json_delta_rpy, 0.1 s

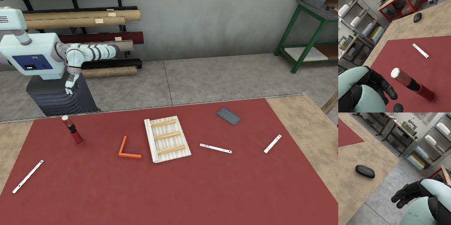R 643 -444 297, 6 11 -99, 100 0 6, 58, tips 12 4 104, 18 75 105, 3 74 105. L 470 338 293, 0 0 -100, -94 35 0, 2, tips 14 -28 91, 15 -51 92, 5 -36 63. Base. Camera 1267 751 981, -66 9 -75, 12 99 1

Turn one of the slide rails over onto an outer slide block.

{"right": {"position": {"x": -0.2, "y": -0.5, "z": -0.1}}, "left": {"position": {"x": -0.1, "y": -0.6, "z": 0.3}}, "base": {"forward": 2.3, "left": -27.4, "turn_left": 0.0}}
